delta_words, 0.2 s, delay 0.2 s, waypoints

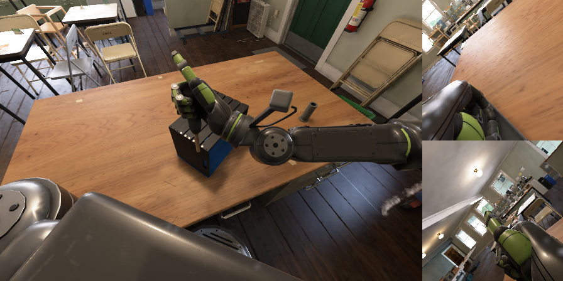R -97 185 231, -98 -9 -15, -13 -16 98, 0, tips 64 95 80, 22 34 63, 5 32 58, -12 29 54, -28 42 70. L -600 616 175, -9 99 14, 52 17 -84, 0, tips 18 -39 105, 19 -51 108, 7 -44 67, -10 -41 60, -22 -40 54. Base. Camera 616, 0 80 59, 100 0 0

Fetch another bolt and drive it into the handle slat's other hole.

R up 1 tipaway 0t500500500i500502500m500504498r500503496l500501499 L right 1 up 19 cw 1t501500500i500502499m500500500r500500500l501499501 B500500500
